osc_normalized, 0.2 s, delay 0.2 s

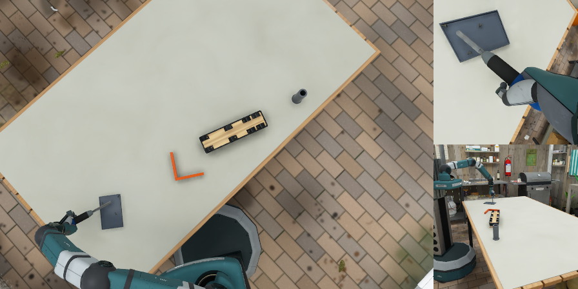R 416 568 62, 63 28 -72, -71 -15 -68, 0, tips 36 63 103, 20 35 71, 6 36 69. Base. Camera 432 -86 1386, 11 -3 -99, -22 -98 1

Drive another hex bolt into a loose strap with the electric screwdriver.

[0.004, -0.022, 0.031, 0.034, -0.010, -0.042, 1.00, 0.000, 0.000, 0.000, 0.000, 0.000, 0.000, 0.000, 0.000, 0.000, 0.000, 0.000, 0.000]
